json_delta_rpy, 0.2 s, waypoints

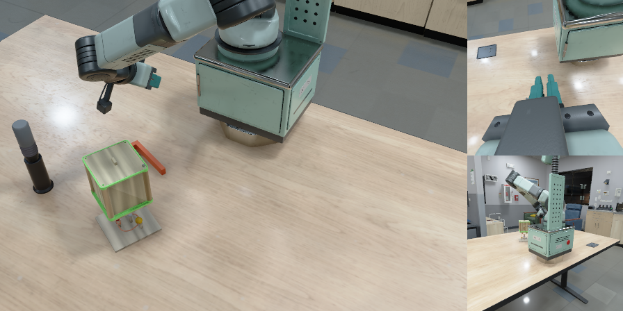R 207 -175 213, -73 -3 -68, -5 100 2, 12. Camera 950 440 893, -63 -34 -70, -48 88 1

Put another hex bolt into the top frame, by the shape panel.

{"arm": {"position": {"x": -26.1, "y": -27.9, "z": -17.4}, "rotation": {"roll": -0.1, "pitch": -4.3, "yaw": -10.5}}}
